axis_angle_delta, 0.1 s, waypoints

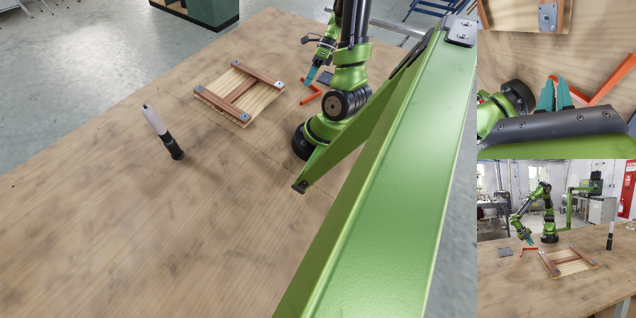R 162 -221 72, -2 49 -87, 20 -85 -49, 10. Camera 19 449 527, 29 -37 -88, -79 -61 0

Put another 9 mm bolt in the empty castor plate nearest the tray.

position: -1.0 -2.0 0.0; rotation: 0.07 0.56 -0.82 19.3
